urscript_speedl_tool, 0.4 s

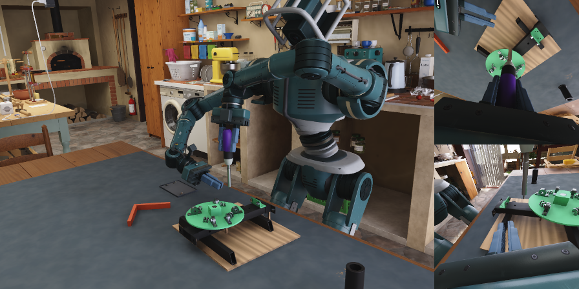R -19 481 1169, 77 32 -55, -54 -11 -83, 7. L 16 322 1079, -16 94 -30, 89 0 -46, 29. Base. Camera 584, -1 28 96, 100 5 0

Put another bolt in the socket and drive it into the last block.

speedl(in_tool([-0.035, -0.030, -0.140, 0.24, -0.76, -0.71]), a=5) # right
rq_move(235) # right
speedl(in_tool([-0.183, 0.071, 0.066, -0.01, -0.02, 0.00]), a=5) # left
rq_move(255) # left
set_base([0.000, 0.000, 0.000])
